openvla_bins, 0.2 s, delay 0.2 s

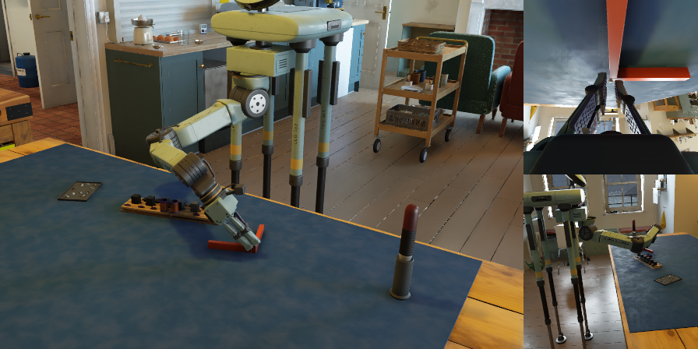R -29 172 1364, 64 75 18, 18 -37 91, 13. Base. Camera 707, 2 -93 -37

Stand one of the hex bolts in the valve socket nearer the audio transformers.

127 128 128 122 136 107 28 128 128 128
